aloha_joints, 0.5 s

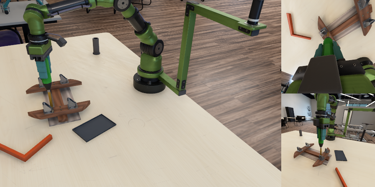R joints -19 35 -21 68 -16 96 -1, 501 53 209, 0 1 -100, -50 -87 -1, 33. Camera 602 977 674, -42 -74 -54, -88 47 3
[-0.325, 0.607, -0.374, 1.181, -0.285, 1.669, -0.011, 0.36]

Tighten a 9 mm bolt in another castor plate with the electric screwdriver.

[-0.326, 0.609, -0.373, 1.190, -0.280, 1.655, -0.004, 0.00]
